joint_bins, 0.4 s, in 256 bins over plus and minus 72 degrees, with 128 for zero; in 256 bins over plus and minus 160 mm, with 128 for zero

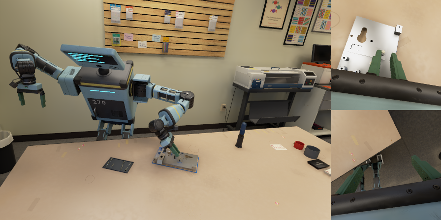R joints 8 128 35 117 125 -81 43, 415 -311 292, 0 0 -100, 0 -100 0, 110. L joints 115 77 -103 116 -134 97 -53, 442 533 76, 12 65 -75, 99 -14 3, 21. Torso joints 364. Base. Camera 1389 478 731, -92 -3 -38, -7 100 7

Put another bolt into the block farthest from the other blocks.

130 128 129 128 129 127 128 255 140 115 133 114 170 132 153 59 124 128 128 128
